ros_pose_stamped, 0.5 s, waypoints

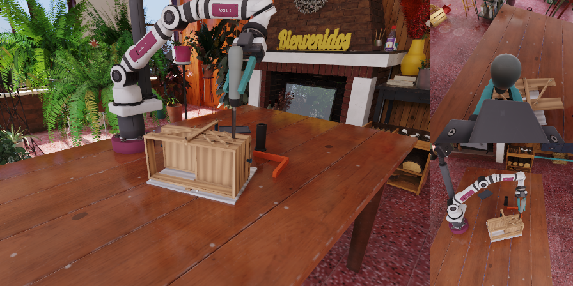R 527 31 294, 16 -63 -76, -97 -26 1, 29. Camera 954 -446 395, -67 65 -36, 69 72 -1
pose: {position: {x: 0.5268, y: 0.0314, z: 0.2943}, orientation: {x: 0.745, y: -0.570, z: 0.270, w: 0.215}}
gripper: {position: 0.0292}

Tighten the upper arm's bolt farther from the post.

pose: {position: {x: 0.5272, y: 0.0317, z: 0.2924}, orientation: {x: 0.746, y: -0.570, z: 0.269, w: 0.214}}
gripper: {position: 0.0003}
